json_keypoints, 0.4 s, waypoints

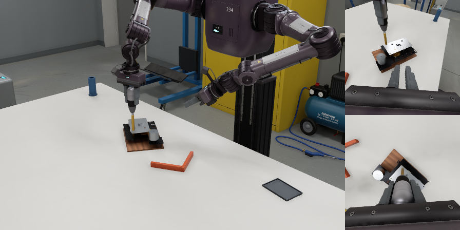R 589 -66 189, 1 0 -100, 30 -96 0, 34. L 423 88 178, 35 -75 -56, -91 -42 1, 12. Base. Camera 1534 1290 842, -60 -70 -40, -76 65 -1
{"right": {"points": [588.4, -66.4, 309.0, 581.4, -40.2, 189.0, 597.5, -92.3, 189.0]}, "left": {"points": [381.2, 177.9, 245.5, 408.3, 80.8, 178.5, 437.2, 94.2, 178.3]}, "base": [0.0, 0.0, 0.000]}

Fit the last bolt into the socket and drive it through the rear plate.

{"right": {"points": [588.4, -65.9, 301.1, 587.1, -56.4, 181.1, 593.0, -75.5, 181.2]}, "left": {"points": [381.5, 177.7, 245.0, 408.8, 80.5, 178.2, 437.6, 93.9, 178.1]}}
